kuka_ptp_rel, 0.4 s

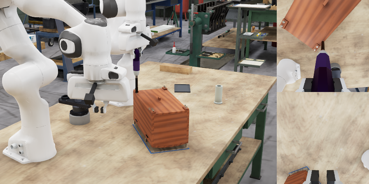R joints 4 -26 -18 149 -9 56 66, 440 -460 299, 0 0 -100, -96 -29 0, 11. L joints 23 -34 26 145 15 67 -147, 290 54 356, 0 0 -100, -12 -99 0, 28. Camera 1131 -1455 757, -46 83 -32, 88 48 -1

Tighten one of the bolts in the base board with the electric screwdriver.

L: PTP_REL {A1 -0.11, A2 0.16, A3 -0.13, A4 -0.08, A5 -0.13, A6 -0.07, A7 -0.15}
L: GRIP(17.6)
